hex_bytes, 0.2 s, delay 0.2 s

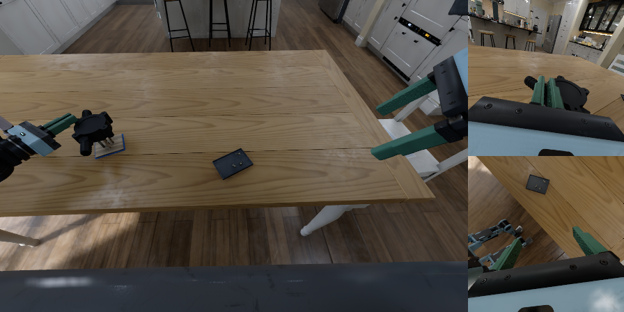R 246 205 206, -37 91 21, 48 0 88, 102. L -500 369 408, 48 5 88, 88 0 -48, 8. Base. Head -1 54. Camera 1253, 0 81 59, 100 0 0

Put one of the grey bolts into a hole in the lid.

8008008008008008001237ED7FF800800800800FF2800800800800800
